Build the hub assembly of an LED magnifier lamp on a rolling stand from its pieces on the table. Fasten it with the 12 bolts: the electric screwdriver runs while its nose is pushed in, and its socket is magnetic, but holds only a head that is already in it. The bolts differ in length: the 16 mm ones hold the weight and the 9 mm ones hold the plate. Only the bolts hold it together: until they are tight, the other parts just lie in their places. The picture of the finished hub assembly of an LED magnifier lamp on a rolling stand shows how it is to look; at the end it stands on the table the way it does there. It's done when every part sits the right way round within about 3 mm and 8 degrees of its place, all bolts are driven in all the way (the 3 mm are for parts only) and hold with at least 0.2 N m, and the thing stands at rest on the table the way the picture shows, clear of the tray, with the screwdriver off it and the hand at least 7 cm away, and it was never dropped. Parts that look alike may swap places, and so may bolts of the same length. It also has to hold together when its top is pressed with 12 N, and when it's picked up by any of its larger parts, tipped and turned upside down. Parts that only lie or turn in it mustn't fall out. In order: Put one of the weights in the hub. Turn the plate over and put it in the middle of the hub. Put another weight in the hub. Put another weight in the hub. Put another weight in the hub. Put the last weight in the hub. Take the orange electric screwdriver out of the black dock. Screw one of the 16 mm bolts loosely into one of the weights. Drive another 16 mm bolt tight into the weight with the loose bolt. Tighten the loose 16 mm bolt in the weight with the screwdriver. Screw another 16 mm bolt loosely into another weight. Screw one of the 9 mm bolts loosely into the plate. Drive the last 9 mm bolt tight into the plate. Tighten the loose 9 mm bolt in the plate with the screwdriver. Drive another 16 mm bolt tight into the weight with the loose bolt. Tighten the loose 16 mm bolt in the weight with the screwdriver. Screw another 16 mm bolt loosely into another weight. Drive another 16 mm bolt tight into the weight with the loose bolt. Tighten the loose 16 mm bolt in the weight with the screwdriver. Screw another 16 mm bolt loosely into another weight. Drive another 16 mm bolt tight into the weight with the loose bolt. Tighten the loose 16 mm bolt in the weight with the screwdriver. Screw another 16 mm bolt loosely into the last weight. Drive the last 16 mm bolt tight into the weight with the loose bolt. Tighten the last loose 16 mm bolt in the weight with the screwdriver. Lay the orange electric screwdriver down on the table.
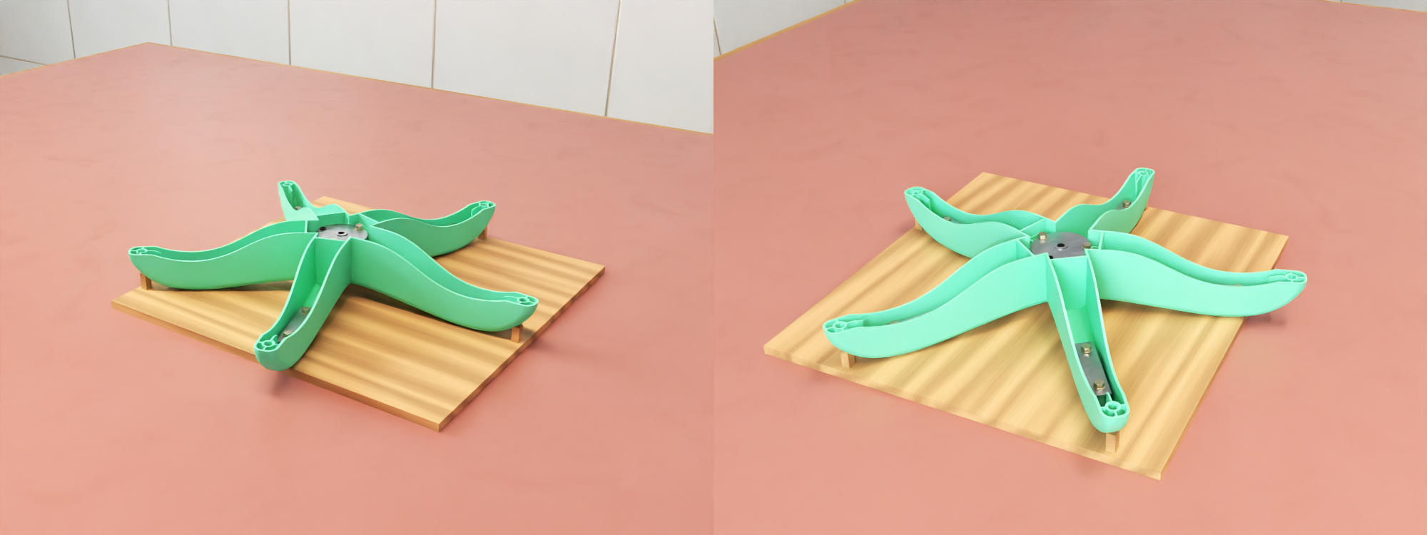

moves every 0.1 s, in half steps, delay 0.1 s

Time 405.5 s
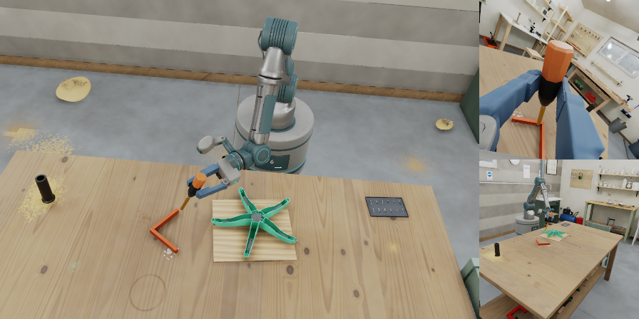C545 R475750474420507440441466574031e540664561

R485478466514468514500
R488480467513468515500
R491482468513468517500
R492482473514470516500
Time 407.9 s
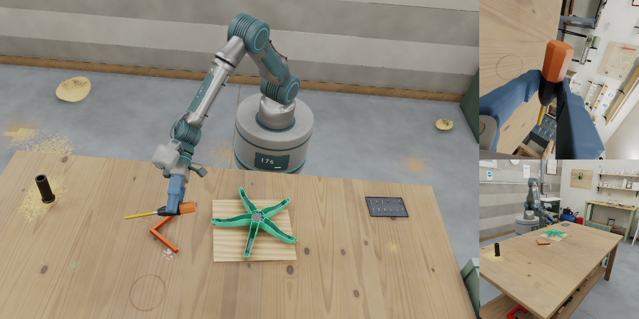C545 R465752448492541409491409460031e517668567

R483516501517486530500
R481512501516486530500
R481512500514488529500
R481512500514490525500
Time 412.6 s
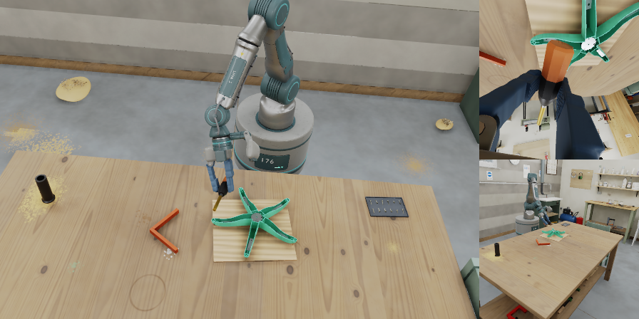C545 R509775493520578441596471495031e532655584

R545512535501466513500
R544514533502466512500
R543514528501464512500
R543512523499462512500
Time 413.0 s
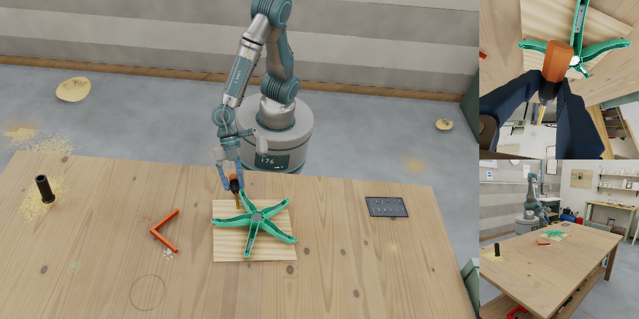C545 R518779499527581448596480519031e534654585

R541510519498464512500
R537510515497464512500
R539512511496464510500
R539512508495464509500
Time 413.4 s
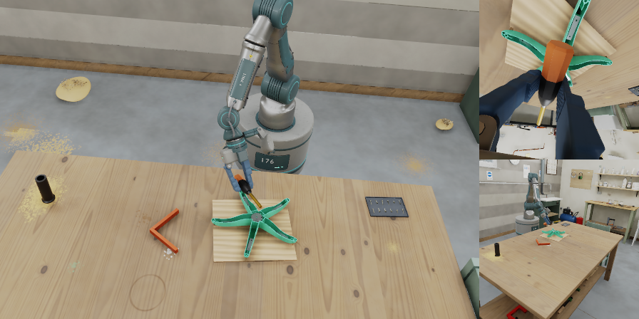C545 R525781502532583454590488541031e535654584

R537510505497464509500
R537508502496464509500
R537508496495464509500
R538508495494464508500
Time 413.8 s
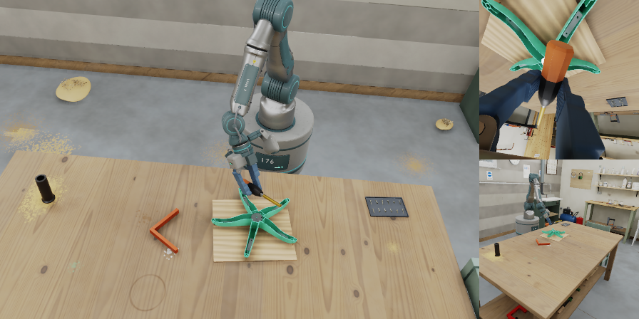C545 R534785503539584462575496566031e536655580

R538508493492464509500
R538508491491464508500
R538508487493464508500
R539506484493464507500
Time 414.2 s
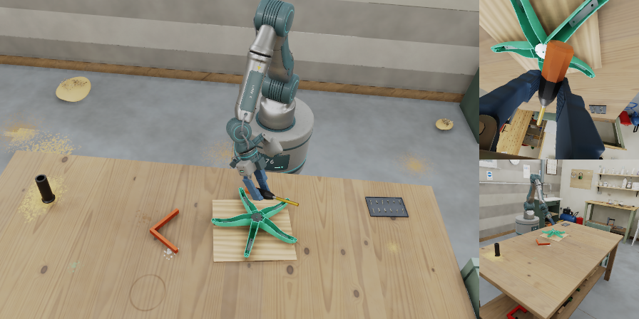C545 R540787501542585468558502582031e537657576

R541506480490464507500
R543506479490464507500
R544506479489464506500
R544506477489464507500
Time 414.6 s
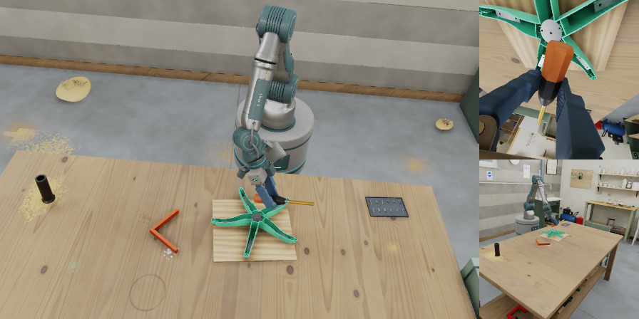C545 R549789497545586475534510594031e539659570

R545506476489464506500
R551506474490466504500
R553504470490466506500
R554502470487464505500
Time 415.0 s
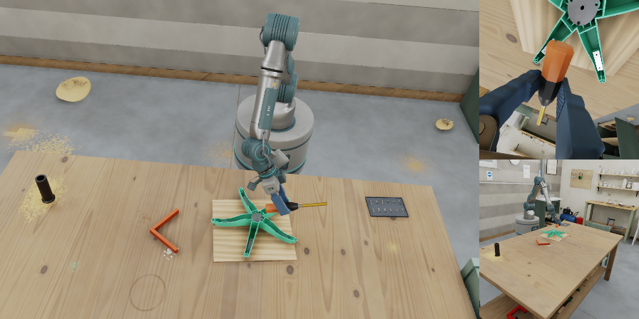C545 R560791491548586482505518598031e542663563

R554502472487464506500
R556502473486466504500
R560500472486466503500
R564498473488466503500
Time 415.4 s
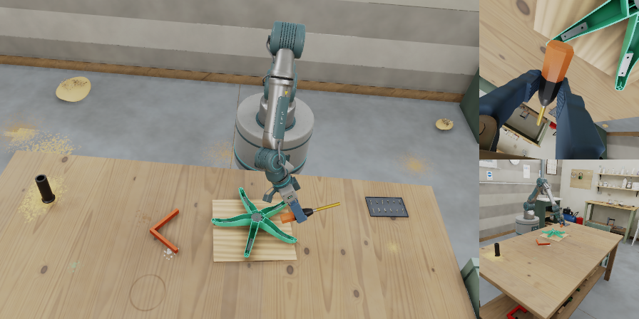C545 R571793484548587487479526594031e547666557

R566498474486466504500
R570496473485466504500
R571496473485464503500
R571494474484464502500
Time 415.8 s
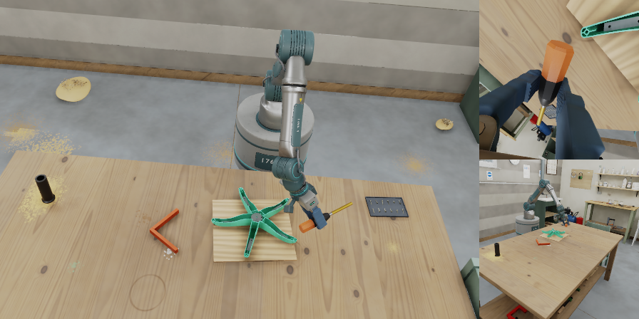C545 R583793479548587490458532585031e553669552

R573494477486466502500
R577494478484466502500
R577494482484466501500
R578494483484466500500
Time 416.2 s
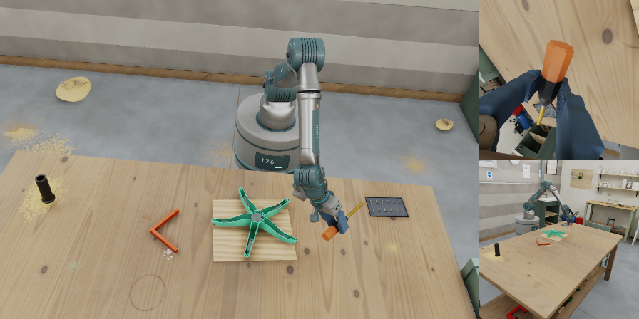C545 R601793473548588495435540565031e561673548

R579490484485466501500
R584490488484466502500
R585490491484466501500
R589494493484466500500
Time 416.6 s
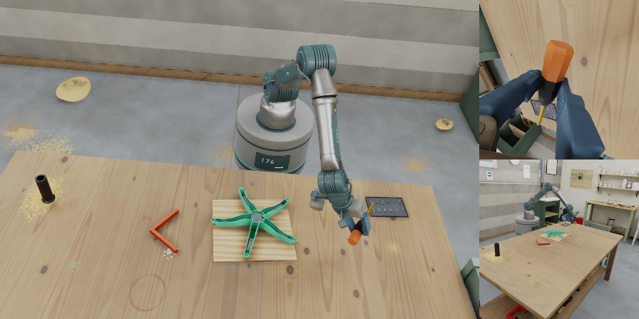C545 R616792470548588497422544545031e569676546

R591494495484466499500
R593492498484466498500
R590490502484466499500
R586490504484468498500
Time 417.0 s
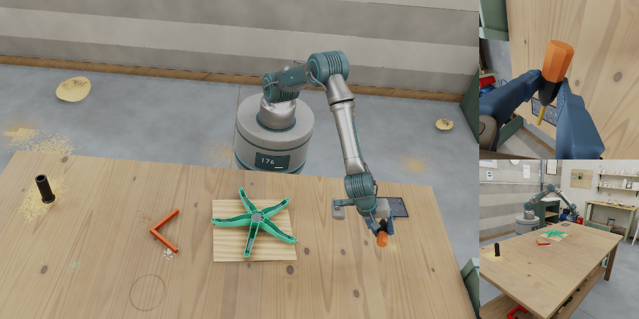C545 R635792469547588499414547519031e579681544

R584492507484468499500
R575496509486472498500
R567504510488476498500
R552510508490482498500
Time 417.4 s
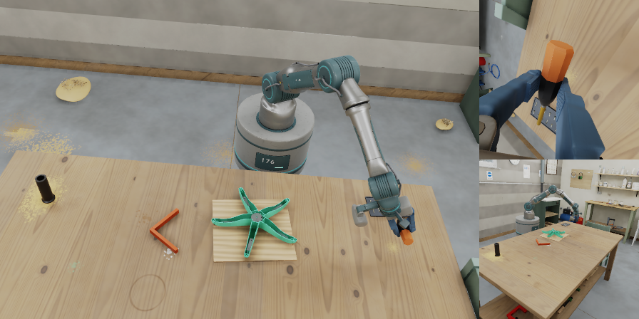C545 R655792470547588501412547492031e588685543

R533518507494486498500
R517516505496492499500
hold
R499496502
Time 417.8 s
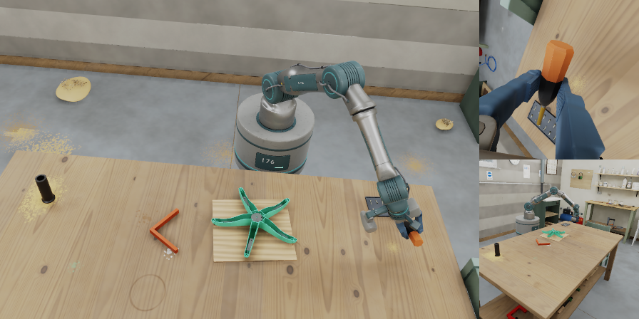C545 R661796471547588501413547482031e593689542

hold
hold
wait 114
R502494505
R513492513501500498500
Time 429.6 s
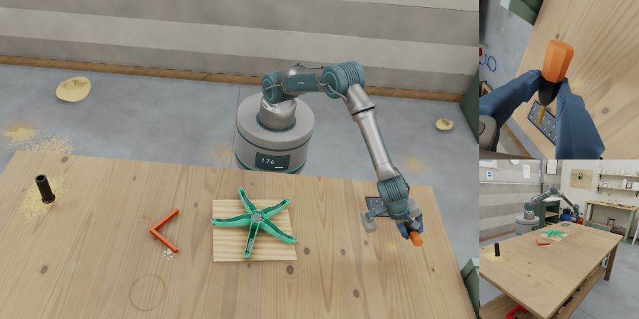C545 R661796471547588501413547482031e593689542

R524496521
R534510529
R539522533
R539528535
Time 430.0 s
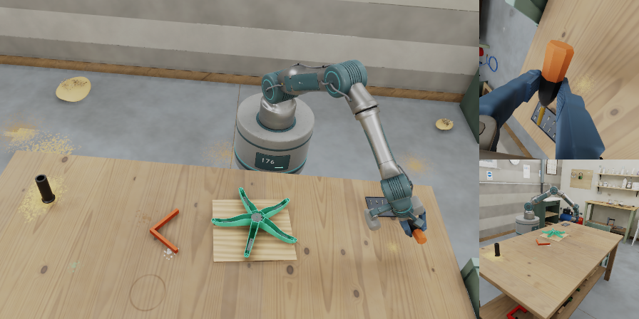C545 R666797474548588501414547482031e595689544

R534524531
R529522527
R521520518
R513522511
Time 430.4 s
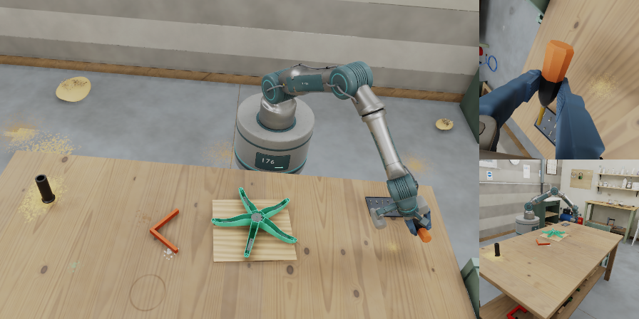C545 R674803480548588501414547482031e600691545

R504516506
R499506504
hold
hold
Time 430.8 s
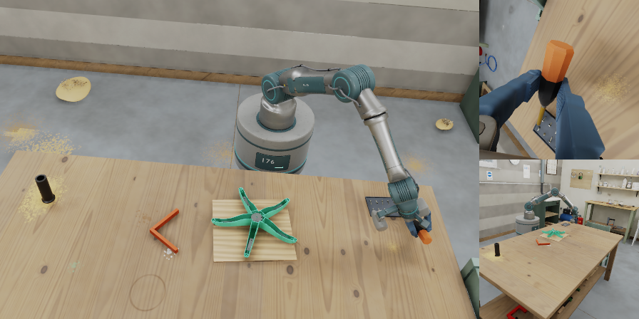C545 R676807481548588501414547482031e602693544

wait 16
R497498509
R493502519
R493504525
R496504524
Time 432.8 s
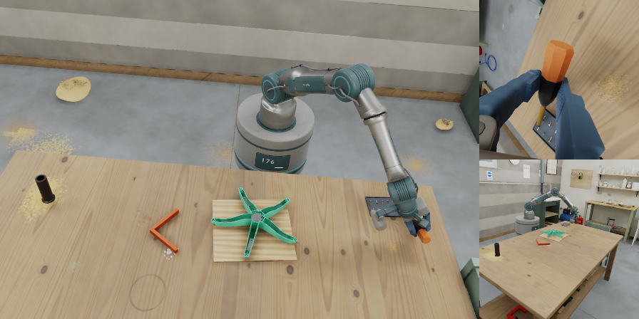C545 R676808483548588502414547482031e602693545

R497506520500498500500
R499504515
R499502510
R497500508
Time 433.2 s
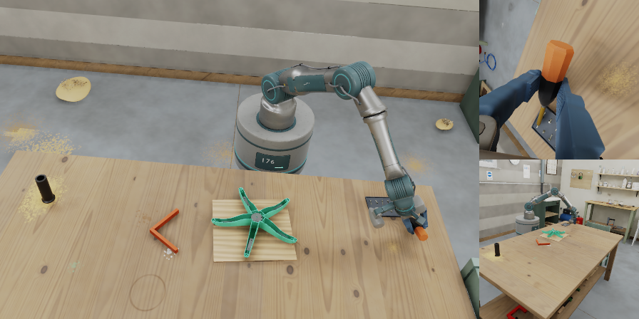C545 R675810487548588502414547482031e602692546

R497500508
R497498508
R499496510
R498496512
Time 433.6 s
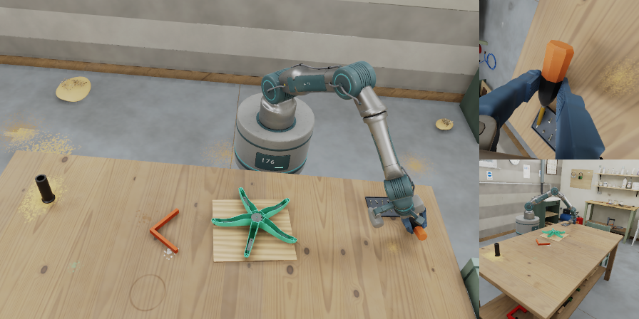C545 R675811488548588502414547482031e603692546

R498496516
R497496516
R498496512498500499500
R497496508
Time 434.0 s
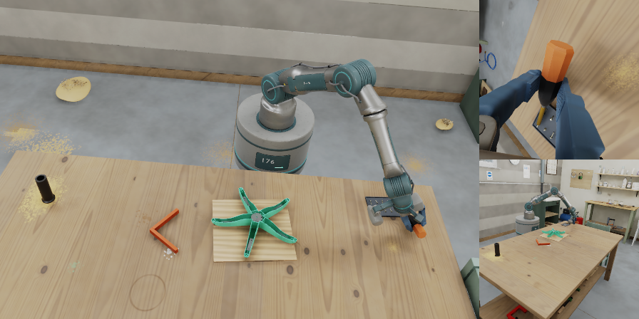C545 R675811490548588502414547482031e603690547

R498496506
R496496505
R496496505
hold
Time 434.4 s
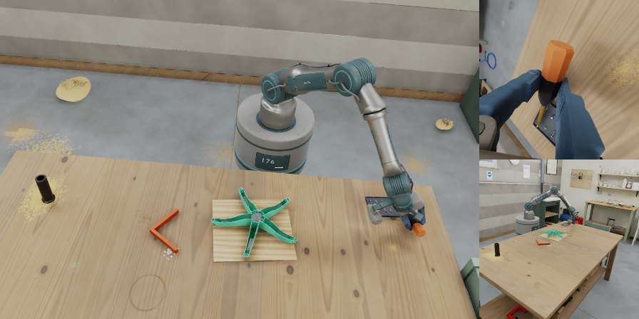C545 R675811492548588502414547482031e603690548

R498494499
R499492497
R499488496
R499484496
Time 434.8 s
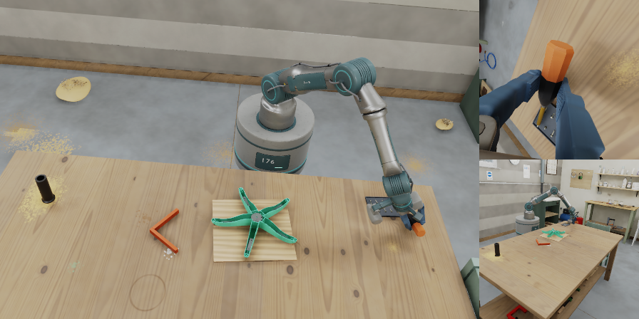C545 R675811491548588502414547482031e602690548

R499478496
R499476497
R498480499
hold
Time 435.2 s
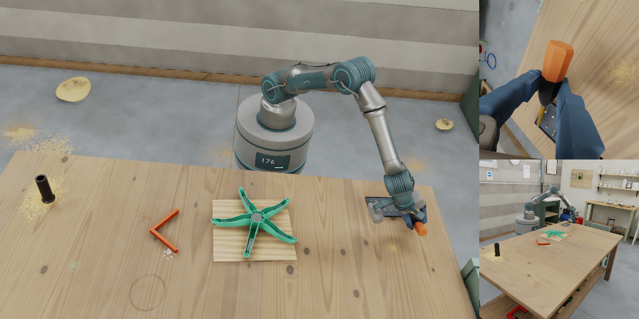C545 R675807490548588501414547481031e602688549

R497494501
hold
hold
hold
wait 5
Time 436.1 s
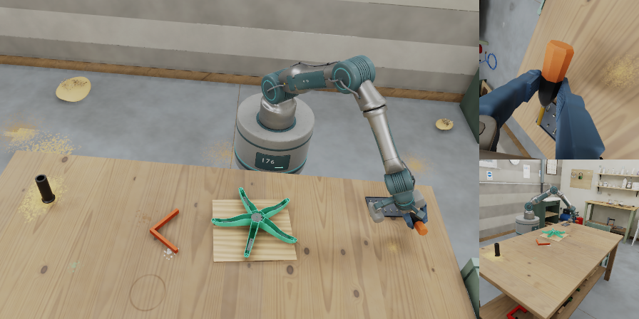C545 R675807490548588501414547481031e602688549

hold
hold
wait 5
R493488502500502500500
R485472499498504499500
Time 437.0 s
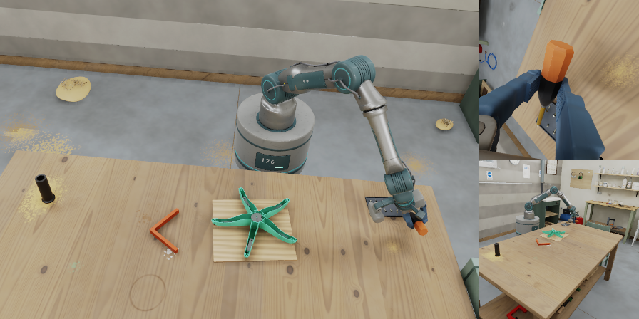C545 R675807490548588501414547481031e602688549

R470456496496508499500
R449448493494512500500
R430448496492516499500
R416446496492522500500
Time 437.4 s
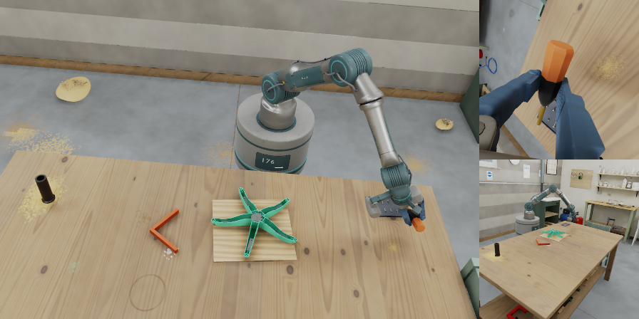C545 R671801489548588498413547484031e597682552

R408446497489524501500
R405448496487524501500
R405448499488524502500
R401448500488526503500
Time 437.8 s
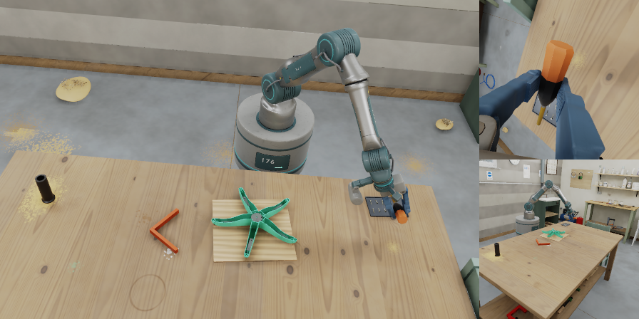C545 R651790488546587482412546495031e586669561

R400448502486526503500
R398450503484526504500
R398452506484526506500
R398452509482528505500
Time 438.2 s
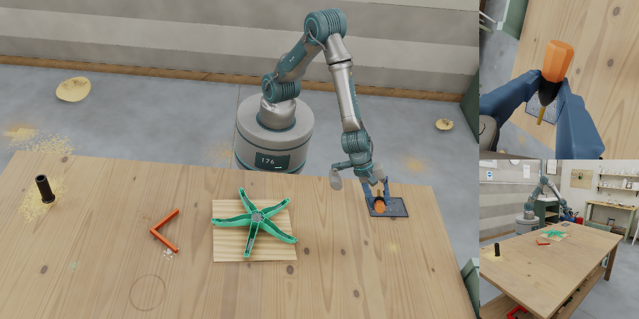C545 R631780488540584465411545507031e575659572

R397452512483528506500
R395456513483528507500
R404462510483526508500
R430474508487520506500
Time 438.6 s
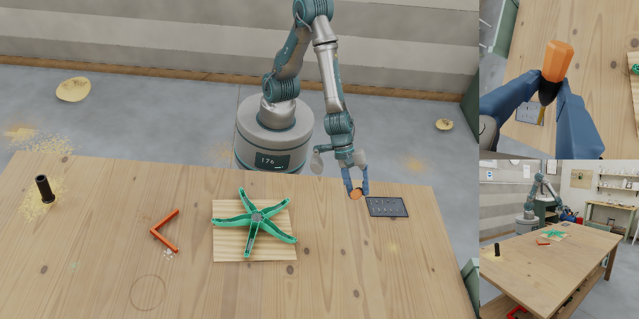C545 R610770490529581448412544519031e566652587

R463488503
R487496500
hold
hold
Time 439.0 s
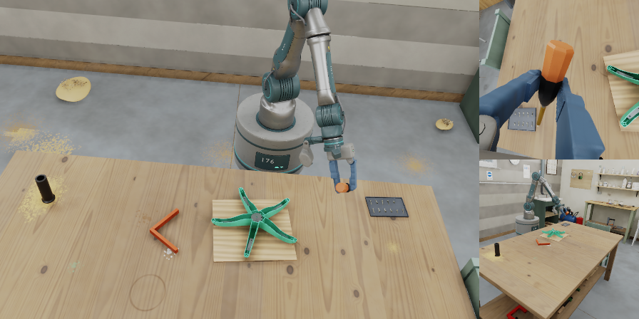C545 R601767490522578441413543524031e563650592

hold
hold
hold
hold
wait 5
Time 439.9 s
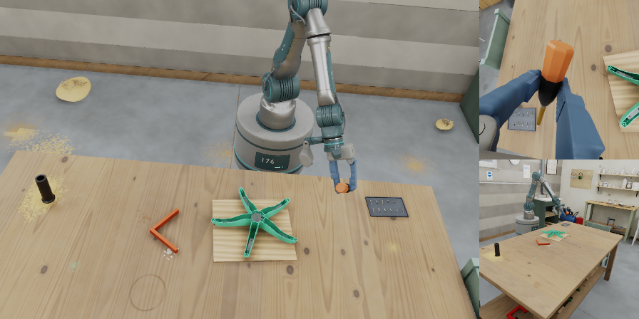C545 R601767490522578441413543524031e563650592

hold
hold
hold
hold
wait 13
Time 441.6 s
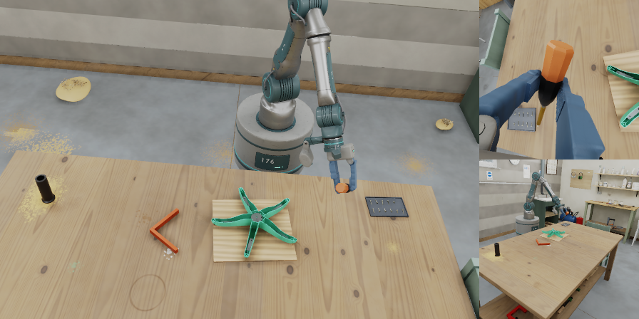C545 R601767490522578441413543524031e563650592

hold
hold
hold
hold
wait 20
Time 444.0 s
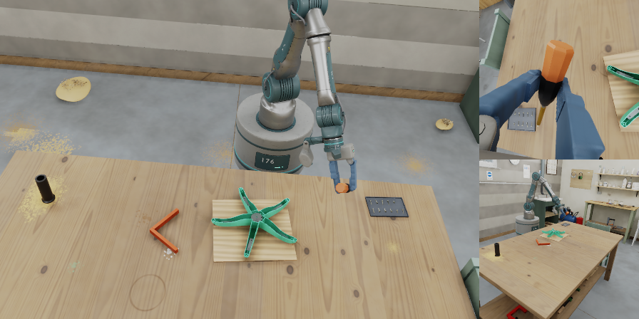C545 R601767490522578441413543524031e563650592

hold
hold
hold
hold
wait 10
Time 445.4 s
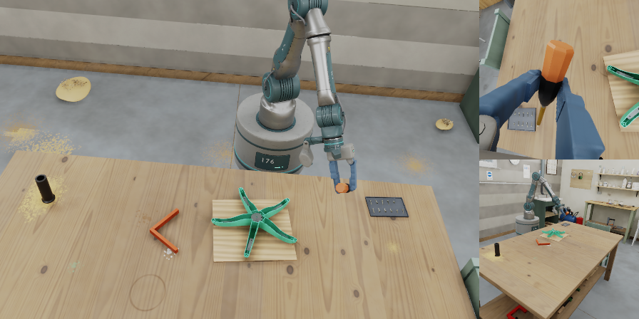C545 R601767490522578441413543524031e563650592

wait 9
R487486498496504499500
R464470489490512501500
R438458482482518504500
R415456480481524506500
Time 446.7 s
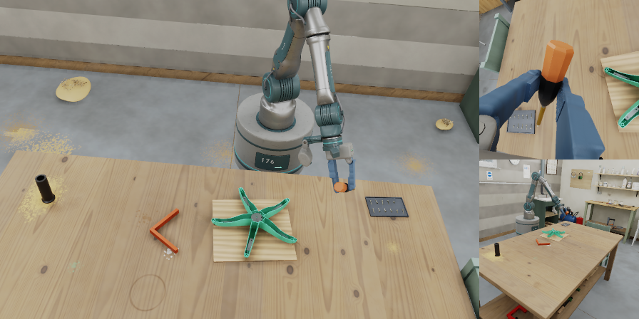C545 R598765489520576438414544525031e562650594

R401460484480528509500
R397462486478530511500
R398466491479532512500
R400468495481532515500
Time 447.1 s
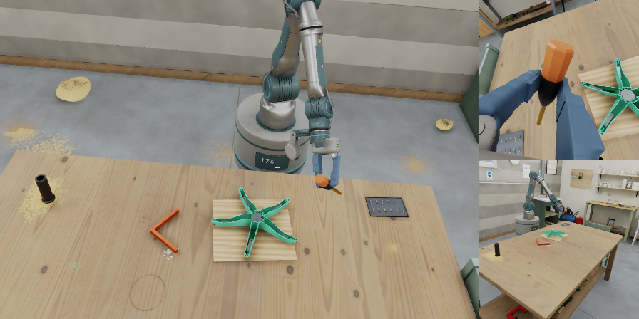C545 R580757485504567426417543534031e559648600

R400474498483532517500
R401480498484532518500
R404484500488532519500
R405488504490532521500
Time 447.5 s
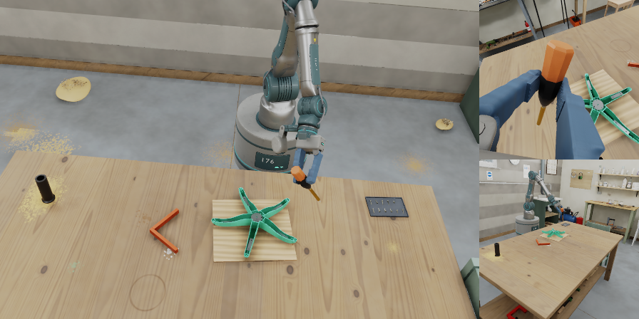C545 R559752484480556420421540547031e558648601

R408492508491532522500
R411496510494530523500
R417498510498530523500
R421502508498530523500
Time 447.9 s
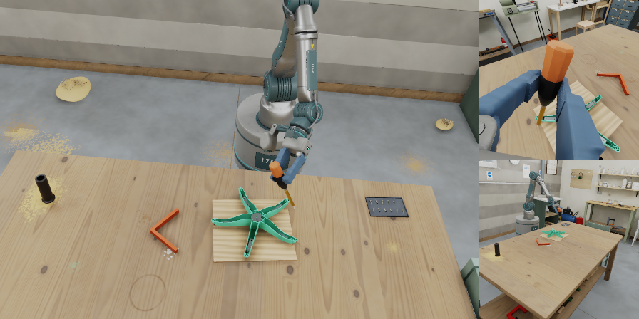C545 R541750485456547423427532561031e558649596

R427508510501530524500
R430514512501530526500
R432520515504530525500
R435526516505528525500
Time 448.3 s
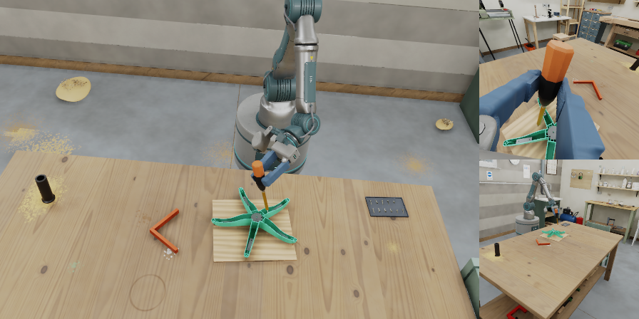C545 R525752486434537435437520575031e559652585

R441530516507524521500
R451534514508520520500
R462534515508514515500
R473534514506510512500
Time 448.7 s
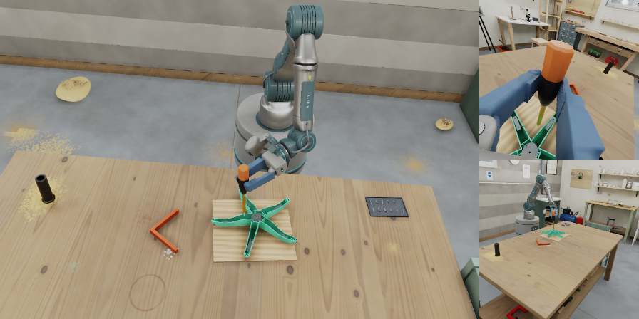C545 R514758488420530448448508585031e560658569

R483530512503508508500
R492532507
R496524504502502501500
R498510504
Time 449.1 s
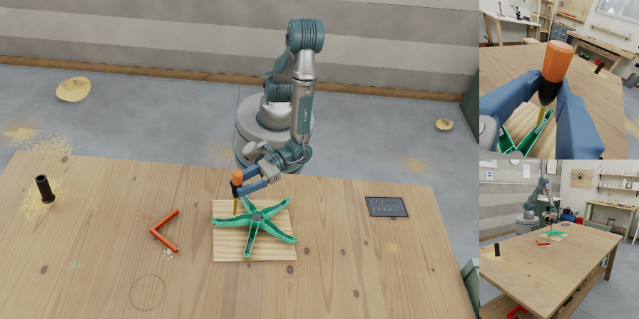C545 R509766490414525455454501589031e560664560

hold
hold
hold
hold
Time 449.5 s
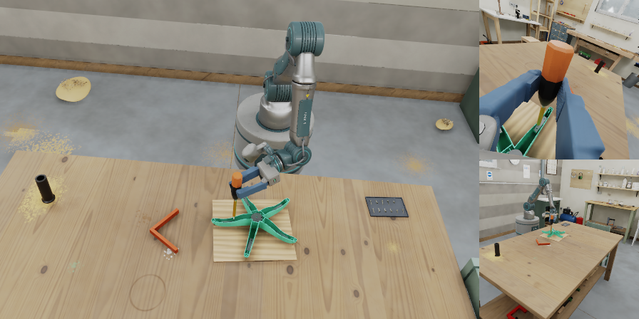C545 R508768491414525456454500589031e560665558

hold
hold
hold
hold
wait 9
